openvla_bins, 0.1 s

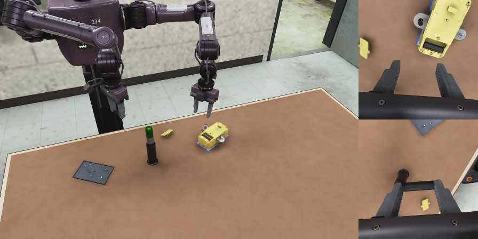R -231 -30 1087, 1 76 66, -69 -46 55, 48. L 101 -32 1274, -7 83 56, 84 35 -41, 54. Base. Camera 1736, -1 -76 -65

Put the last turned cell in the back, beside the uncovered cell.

127 128 128 128 128 128 93 127 128 128 128 128 128 125 128 132 128
